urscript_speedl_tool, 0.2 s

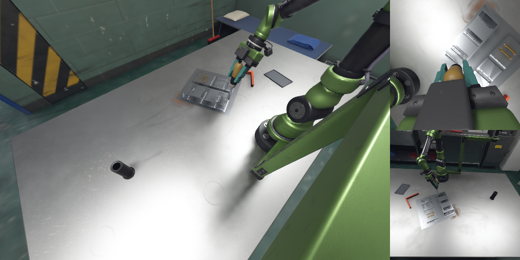R 174 367 502, -38 90 -19, -47 -2 88, 37. Camera 531, 0 85 52, 100 0 0

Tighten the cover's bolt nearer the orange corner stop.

speedl(in_tool([0.000, 0.000, 0.000, 0.00, 0.00, 0.00]), a=5)
rq_move(180)
